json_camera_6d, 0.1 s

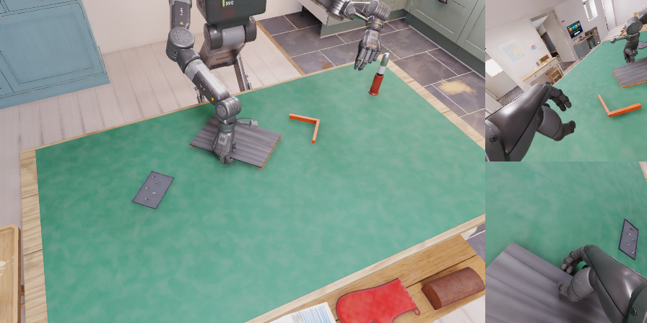R -44 -28 1386, 17 31 93, -40 89 -22, 25, tips 15 27 124, 24 67 125, 6 67 125, -10 40 66, -21 39 59. L 458 -384 1411, -25 81 53, 11 -52 84, 28, tips 15 -26 124, 23 -68 125, 6 -68 125, -10 -40 66, -21 -39 60. Base. Camera 1826, 1 -65 -76
{"right": {"position": [-0.044, -0.028, 1.386], "rotation": [0.899, 0.336, -0.281, -0.402, 0.889, -0.221], "gripper": 0.025, "thumb": [0.015, 0.027, 0.124], "index": [0.024, 0.067, 0.125], "middle": [0.006, 0.067, 0.125], "ring": [-0.010, 0.040, 0.066], "little": [-0.021, 0.039, 0.059]}, "left": {"position": [0.458, -0.384, 1.411], "rotation": [-0.961, -0.274, -0.042, 0.113, -0.524, 0.844], "gripper": 0.028, "thumb": [0.015, -0.026, 0.124], "index": [0.023, -0.068, 0.125], "middle": [0.006, -0.068, 0.125], "ring": [-0.010, -0.040, 0.066], "little": [-0.021, -0.039, 0.060]}, "base": [0.000, 0.000, 0.000]}

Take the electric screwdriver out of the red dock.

{"right": {"position": [-0.043, -0.028, 1.387], "rotation": [0.899, 0.336, -0.281, -0.402, 0.888, -0.222], "gripper": 0.025, "thumb": [0.015, 0.027, 0.124], "index": [0.024, 0.067, 0.125], "middle": [0.006, 0.066, 0.125], "ring": [-0.010, 0.040, 0.066], "little": [-0.021, 0.039, 0.059]}, "left": {"position": [0.457, -0.384, 1.411], "rotation": [-0.961, -0.274, -0.042, 0.113, -0.524, 0.844], "gripper": 0.028, "thumb": [0.015, -0.026, 0.124], "index": [0.023, -0.068, 0.125], "middle": [0.006, -0.068, 0.125], "ring": [-0.010, -0.040, 0.066], "little": [-0.021, -0.039, 0.059]}, "base": [0.000, 0.000, -0.001]}
